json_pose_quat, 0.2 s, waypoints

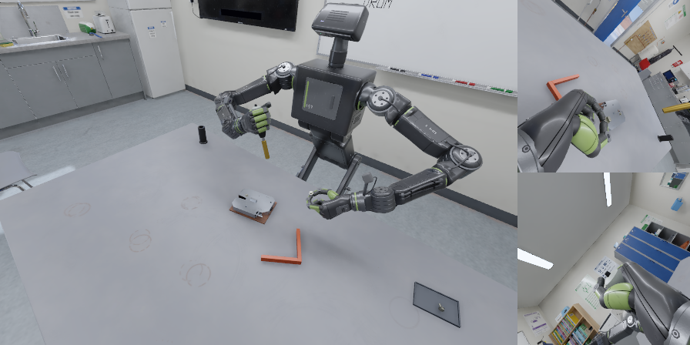R 404 -5 397, -58 72 39, 81 46 36, 0, tips 36 64 103, 20 35 73, 5 33 73, -9 30 68, -20 29 64. L 431 183 153, -18 -96 -22, -94 11 32, 0, tips 17 -38 105, 19 -52 107, 7 -45 62, -10 -43 56, -22 -42 51. Base. Camera 993 422 714, -60 -50 -63, -65 76 2
{"right": {"position": [0.404, -0.005, 0.397], "rotation": [0.666, -0.135, -0.537, -0.500], "gripper": 0.000, "thumb": [0.036, 0.064, 0.103], "index": [0.020, 0.035, 0.073], "middle": [0.005, 0.033, 0.073], "ring": [-0.009, 0.030, 0.068], "little": [-0.020, 0.029, 0.064]}, "left": {"position": [0.431, 0.183, 0.153], "rotation": [0.538, 0.591, -0.513, 0.313], "gripper": 0.000, "thumb": [0.017, -0.038, 0.105], "index": [0.019, -0.052, 0.107], "middle": [0.007, -0.045, 0.062], "ring": [-0.010, -0.043, 0.056], "little": [-0.022, -0.042, 0.051]}, "base": [0.000, 0.000, 0.000]}

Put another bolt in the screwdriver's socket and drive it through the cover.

{"right": {"position": [0.403, -0.006, 0.397], "rotation": [0.663, -0.140, -0.540, -0.499], "thumb": [0.034, 0.074, 0.097], "index": [0.021, 0.042, 0.052], "middle": [0.005, 0.042, 0.052], "ring": [-0.008, 0.043, 0.050], "little": [-0.021, 0.039, 0.047]}, "left": {"position": [0.432, 0.131, 0.152], "rotation": [0.574, 0.523, -0.534, 0.333], "thumb": [0.019, -0.046, 0.102], "index": [0.022, -0.041, 0.099], "ring": [-0.011, -0.043, 0.056], "little": [-0.021, -0.042, 0.051]}}
